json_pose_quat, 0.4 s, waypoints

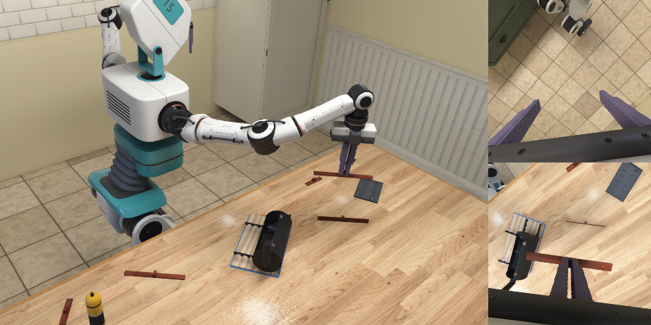R 364 -676 292, -1 0 -100, 73 -68 0, 7. L 431 399 349, 0 0 -100, -78 63 0, 128. Base. Camera -688 -1345 1094, 56 61 -55, 76 -65 6
{"right": {"position": [0.364, -0.676, 0.292], "rotation": [0.000, -0.916, -0.401, 0.005], "gripper": 0.007}, "left": {"position": [0.431, 0.399, 0.349], "rotation": [0.000, -0.429, 0.903, 0.000], "gripper": 0.128}, "base": [0.000, 0.000, 0.000]}

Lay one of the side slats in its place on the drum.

{"right": {"gripper": 0.000}, "base": [0.110, 0.000, -0.003]}
